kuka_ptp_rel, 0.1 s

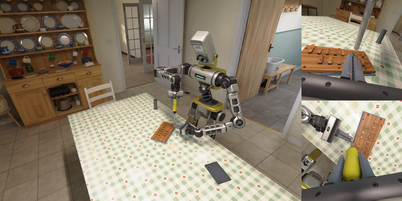R joints 93 11 -84 95 -87 95 24, 396 23 292, 1 1 -100, 86 -50 0, 32. L joints 8 34 -41 92 -55 37 -100, 395 34 87, 30 -94 -15, -95 -30 1, 2. Torso joints 457. Base. Camera 1137 885 936, -46 -76 -47, -84 54 -5

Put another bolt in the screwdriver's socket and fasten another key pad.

R: PTP_REL {A1 -0.08, A2 -0.33, A3 -0.27, A4 -0.51, A5 -0.11, A6 -0.03, A7 2.51}
R: GRIP(0.0)
L: GRIP(0.0)
